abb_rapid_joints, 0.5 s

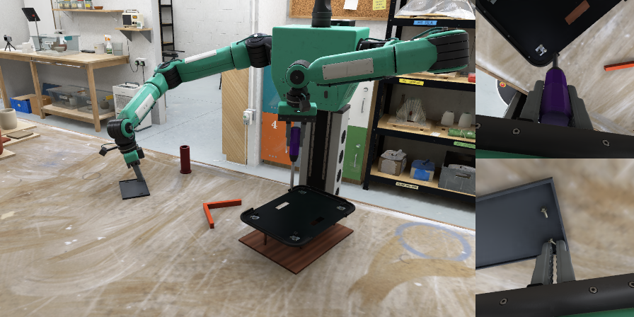R joints 61 59 -82 71 -87 78 51, 573 -492 17, -19 17 -97, -67 -75 -1, 6. L joints 104 33 -106 114 -80 77 102, 493 98 250, -4 -2 -100, 41 -91 0, 29. Torso joints 659. Base. Camera 1539 510 650, -80 -47 -38, -51 86 1
T_ROB_R: MoveAbsJ [61.0,58.9,-81.6,70.9,-86.6,78.2,50.8], vmax, fine, tool0;
T_ROB_R: g_MoveTo 5.8;
T_ROB_L: MoveAbsJ [103.6,33.5,-105.9,114.3,-80.3,77.1,102.2], vmax, fine, tool0;
T_ROB_L: g_MoveTo 28.6;
Set_torso [659.4];
Set_base [0.0,0.0,0.0];

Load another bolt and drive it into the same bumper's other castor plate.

T_ROB_R: MoveAbsJ [60.9,58.7,-81.6,70.6,-86.5,78.2,50.5], vmax, fine, tool0;
T_ROB_R: g_MoveTo 2.8;
T_ROB_L: MoveAbsJ [103.5,33.2,-106.0,114.4,-80.4,77.0,102.5], vmax, fine, tool0;
T_ROB_L: g_MoveTo 0.0;
Set_base [0.0,0.1,0.0];
